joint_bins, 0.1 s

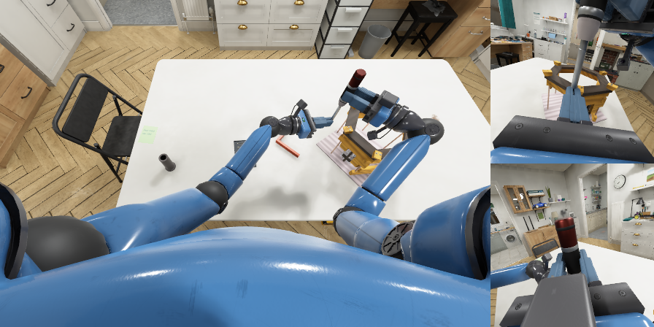R joints 40 16 105 91 -90 -59, 547 -318 379, 63 77 1, 77 -63 0, 29. L joints -35 28 65 79 -45 100, 548 -305 237, 18 -98 -11, -98 -19 0, 2. Torso joints 681. Base. Head 0 64. Camera 92 0 826, 44 0 -90, 0 -100 0

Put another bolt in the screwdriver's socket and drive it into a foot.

128 128 128 128 128 128 0 128 128 127 129 128 127 0 128 128 128 128 128 128
